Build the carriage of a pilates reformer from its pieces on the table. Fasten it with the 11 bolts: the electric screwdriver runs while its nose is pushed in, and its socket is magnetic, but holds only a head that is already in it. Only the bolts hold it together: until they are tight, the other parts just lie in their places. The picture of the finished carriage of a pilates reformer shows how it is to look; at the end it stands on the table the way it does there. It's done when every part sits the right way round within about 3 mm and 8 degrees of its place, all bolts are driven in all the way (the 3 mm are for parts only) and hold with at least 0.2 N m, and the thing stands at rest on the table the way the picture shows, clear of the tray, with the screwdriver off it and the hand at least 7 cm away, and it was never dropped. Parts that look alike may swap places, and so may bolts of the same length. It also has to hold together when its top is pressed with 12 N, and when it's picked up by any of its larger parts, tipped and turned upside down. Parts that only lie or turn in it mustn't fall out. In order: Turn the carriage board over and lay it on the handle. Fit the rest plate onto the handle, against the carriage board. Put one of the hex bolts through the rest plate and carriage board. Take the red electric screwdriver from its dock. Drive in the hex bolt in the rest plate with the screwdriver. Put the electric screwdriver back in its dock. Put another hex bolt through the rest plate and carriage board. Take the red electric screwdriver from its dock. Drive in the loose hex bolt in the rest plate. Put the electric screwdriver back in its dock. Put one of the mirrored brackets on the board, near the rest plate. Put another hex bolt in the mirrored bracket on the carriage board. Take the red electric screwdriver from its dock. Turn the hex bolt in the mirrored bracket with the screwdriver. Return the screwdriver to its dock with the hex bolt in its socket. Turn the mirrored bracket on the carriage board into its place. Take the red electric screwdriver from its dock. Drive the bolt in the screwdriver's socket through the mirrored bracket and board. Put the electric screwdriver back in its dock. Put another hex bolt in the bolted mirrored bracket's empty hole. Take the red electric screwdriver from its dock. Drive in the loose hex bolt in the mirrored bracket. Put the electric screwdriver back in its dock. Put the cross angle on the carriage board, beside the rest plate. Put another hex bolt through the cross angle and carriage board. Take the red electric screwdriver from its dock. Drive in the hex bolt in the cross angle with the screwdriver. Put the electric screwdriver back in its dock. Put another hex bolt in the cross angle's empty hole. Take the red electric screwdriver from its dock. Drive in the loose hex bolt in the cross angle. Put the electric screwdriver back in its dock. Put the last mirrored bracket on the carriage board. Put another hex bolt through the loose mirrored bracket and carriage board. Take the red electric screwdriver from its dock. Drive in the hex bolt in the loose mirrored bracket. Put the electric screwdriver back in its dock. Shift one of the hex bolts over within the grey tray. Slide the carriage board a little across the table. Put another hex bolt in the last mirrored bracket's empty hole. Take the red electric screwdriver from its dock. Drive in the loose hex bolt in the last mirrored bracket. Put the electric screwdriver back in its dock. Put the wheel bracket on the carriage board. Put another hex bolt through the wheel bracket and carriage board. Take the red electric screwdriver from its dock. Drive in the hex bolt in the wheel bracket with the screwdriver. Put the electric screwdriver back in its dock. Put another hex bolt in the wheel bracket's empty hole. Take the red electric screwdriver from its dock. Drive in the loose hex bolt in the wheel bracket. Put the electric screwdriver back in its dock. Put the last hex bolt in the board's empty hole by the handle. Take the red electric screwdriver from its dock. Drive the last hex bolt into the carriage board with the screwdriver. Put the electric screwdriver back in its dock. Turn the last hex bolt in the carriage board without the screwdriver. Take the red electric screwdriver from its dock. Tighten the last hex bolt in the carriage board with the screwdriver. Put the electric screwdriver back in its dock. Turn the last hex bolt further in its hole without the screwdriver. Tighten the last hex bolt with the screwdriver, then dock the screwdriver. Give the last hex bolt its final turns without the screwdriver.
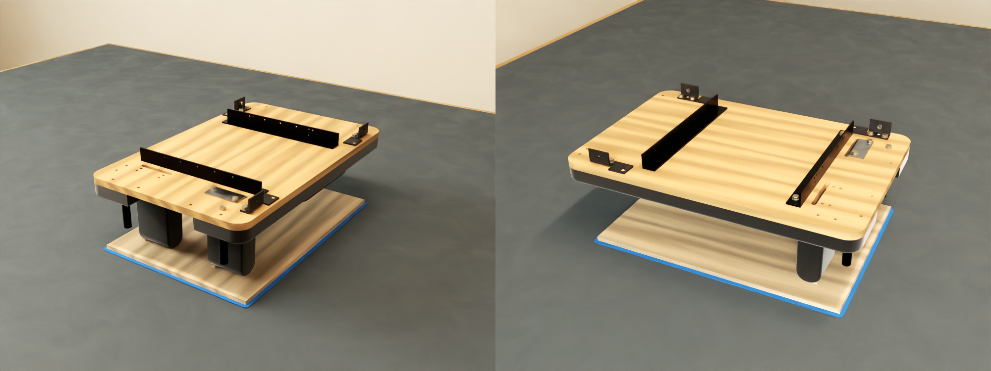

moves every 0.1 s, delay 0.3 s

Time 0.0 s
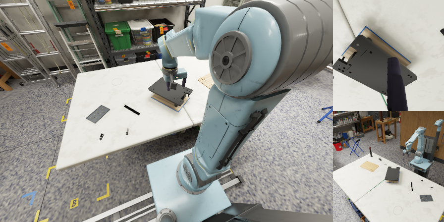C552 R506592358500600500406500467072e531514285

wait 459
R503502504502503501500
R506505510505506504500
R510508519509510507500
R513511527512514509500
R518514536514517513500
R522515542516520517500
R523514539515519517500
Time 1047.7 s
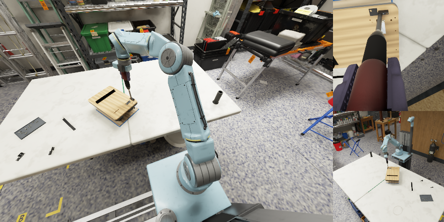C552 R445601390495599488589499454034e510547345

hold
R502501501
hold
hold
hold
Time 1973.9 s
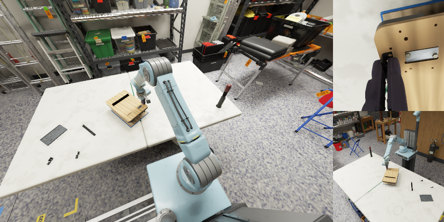C552 R457664400500600500437500422004e493561349

hold
hold
hold
hold
hold
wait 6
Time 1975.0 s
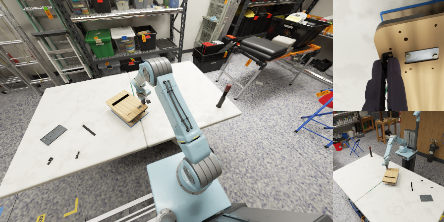C552 R457664400500600500437500422004e493561349

hold
hold
hold
hold
hold
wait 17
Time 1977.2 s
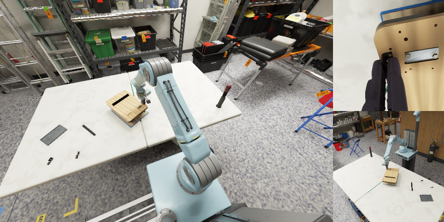C552 R457664400500600500437500422004e493561349

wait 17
R500502500
R500503500
R500504500
R501503499
R501502499
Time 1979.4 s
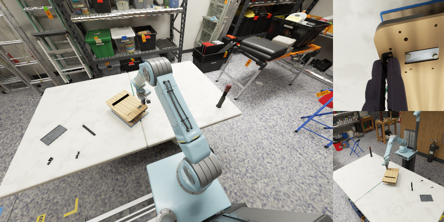C552 R457664400500600500437500422004e493561349

hold
hold
R500500500499500500500
hold
hold
hold
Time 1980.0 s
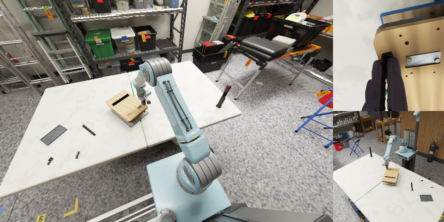C552 R457665400500600500437500422004e493562349

hold
hold
hold
hold
hold
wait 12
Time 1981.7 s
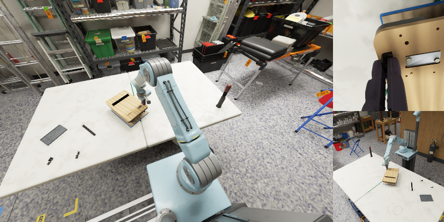C552 R457665400500600499437500422004e493562350

hold
hold
hold
hold
hold
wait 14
